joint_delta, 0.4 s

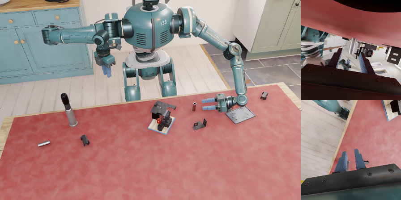R joints 116 77 -99 139 -73 97 115, 284 -272 273, -1 1 -100, 80 60 0, 22. L joints 44 54 -75 62 150 -89 57, 386 259 48, -28 -92 -26, 96 -29 0, 49. Torso joints 388. Base. Camera 1342 -214 1029, -73 12 -68, 17 99 -1

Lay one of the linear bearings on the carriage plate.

L538437485443457432495479 B500500500
